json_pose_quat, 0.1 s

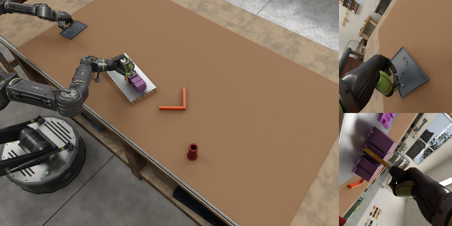R 510 -505 912, 15 -98 -9, 98 16 -9, 0, tips 36 65 101, 20 36 70, 5 35 70, -9 31 65, -22 30 63. L 587 160 781, 3 21 -98, -100 -5 -4, 1, tips 18 -35 106, 19 -59 108, 6 -44 74, -10 -40 66, -22 -39 59. Base. Camera -36 -1171 1863, 42 35 -84, 64 -77 0
{"right": {"position": [0.510, -0.505, 0.912], "rotation": [0.492, 0.456, 0.581, -0.460], "gripper": 0.000, "thumb": [0.036, 0.065, 0.101], "index": [0.020, 0.036, 0.070], "middle": [0.005, 0.035, 0.070], "ring": [-0.009, 0.031, 0.065], "little": [-0.022, 0.030, 0.063]}, "left": {"position": [0.587, 0.160, 0.781], "rotation": [0.087, -0.723, 0.683, 0.063], "gripper": 0.001, "thumb": [0.018, -0.035, 0.106], "index": [0.019, -0.059, 0.108], "middle": [0.006, -0.044, 0.074], "ring": [-0.010, -0.040, 0.066], "little": [-0.022, -0.039, 0.059]}, "base": [0.000, 0.000, 0.000]}

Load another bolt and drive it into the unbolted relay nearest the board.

{"right": {"position": [0.510, -0.505, 0.906], "rotation": [0.493, 0.453, 0.580, -0.464], "thumb": [0.034, 0.070, 0.098], "index": [0.021, 0.043, 0.055], "middle": [0.006, 0.043, 0.058], "ring": [-0.010, 0.041, 0.052], "little": [-0.021, 0.041, 0.051]}, "left": {"position": [0.588, 0.160, 0.780], "gripper": 0.000, "index": [0.019, -0.058, 0.108], "little": [-0.021, -0.039, 0.060]}}
